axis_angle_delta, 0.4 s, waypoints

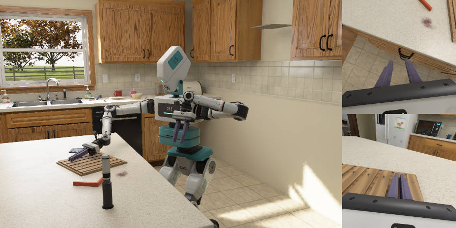R 712 -323 31, 95 -13 -28, -13 -99 0, 6. L 419 268 171, 42 0 -91, 0 -100 0, 40. Base. Camera 1758 1255 594, -78 -60 -16, -61 79 -1

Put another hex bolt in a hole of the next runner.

right gripper: 2.1
left position: 0.0 0.0 0.0
base: 0.0 0.0 0.0
